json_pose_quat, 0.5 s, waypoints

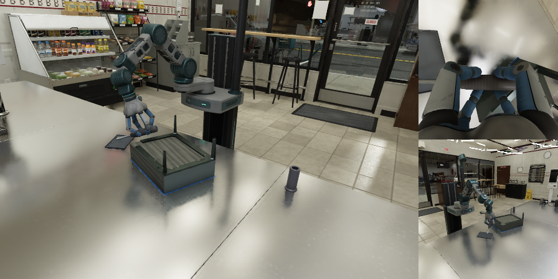R 602 55 845, -18 30 -94, 28 93 24, 44, tips 0 -32 155, 31 0 156, 0 31 156, -30 0 156. Base. Camera 1423 970 1358, -76 -50 -41, -57 82 5
{"arm": {"position": [0.602, 0.055, 0.845], "rotation": [0.109, -0.129, -0.976, -0.139], "gripper": 0.044, "thumb": [0.000, -0.032, 0.155], "index": [0.031, 0.000, 0.156], "middle": [0.000, 0.031, 0.156], "ring": [-0.030, 0.000, 0.156]}, "base": [0.000, 0.000, 0.000]}

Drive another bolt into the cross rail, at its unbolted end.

{"arm": {"position": [0.602, 0.055, 0.843], "rotation": [0.104, -0.128, -0.977, -0.136], "gripper": 0.030, "thumb": [0.000, -0.011, 0.146], "index": [-0.003, 0.001, 0.137], "middle": [0.001, -0.004, 0.136], "ring": [0.003, 0.001, 0.136]}}
